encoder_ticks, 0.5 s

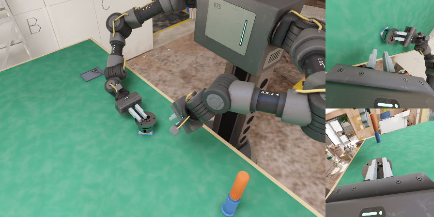R joints 64 36 -107 84 9 40 -118, 521 -54 79, -2 99 -12, 100 2 -2, 17. L joints 96 41 -101 114 -48 11 -14, 487 115 178, 0 -57 -82, 0 -82 57, 18. Torso joints 697. Base. Camera 885 548 827, -44 -56 -71, -78 62 0
2773,2461,834,3004,2154,2500,701,17,3138,2510,899,3343,1504,2170,1894,18,697,0,0,2048

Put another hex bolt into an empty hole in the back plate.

2799,2493,827,3033,2139,2500,727,17,3139,2510,899,3344,1503,2171,1896,18,696,0,0,2048
